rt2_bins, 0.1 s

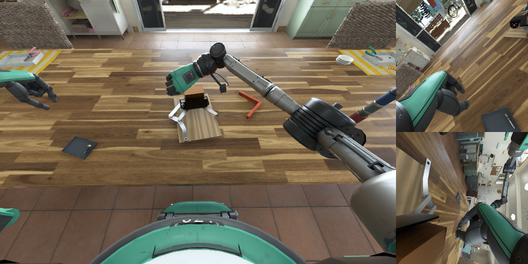R 569 102 149, 42 65 -63, -82 57 4, 0, tips 16 36 124, 16 58 126, 7 45 63, -10 43 56, -22 42 51. L 463 489 192, 0 1 -100, -99 16 0, 9, tips 15 -30 125, 15 -64 126, 6 -44 74, -10 -40 66, -21 -39 60. Base. Head -1 49. Camera 137 -1 507, 54 -1 -84, -1 -100 0

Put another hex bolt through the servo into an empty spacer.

0 130 119 135 132 145 116 254 128 128 128 128 128 128 128 128 128 128 128 128 128 128 128 128 128 128 128 128 128 232 128 128 128 128 128 128 128 128 128 128 128 128 128 128 128 128 128 128 128 128
